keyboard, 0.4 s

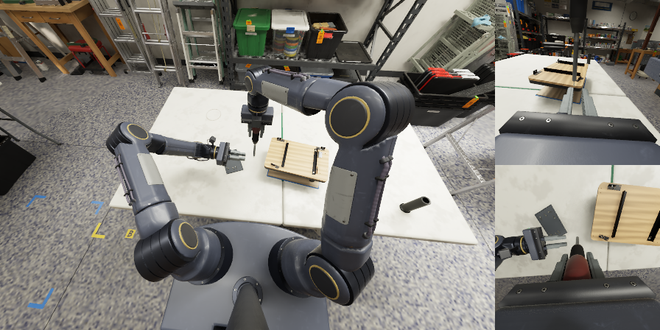R 34 502 457, -1 100 -1, 99 1 -10, 35. L -21 662 455, 99 10 -10, -11 0 -99, 16. Base. Camera 798, 0 85 52, 100 0 0

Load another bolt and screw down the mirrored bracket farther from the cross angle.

R> d76 w22 x34 L> d20 s3 i3 e3 j11 z4
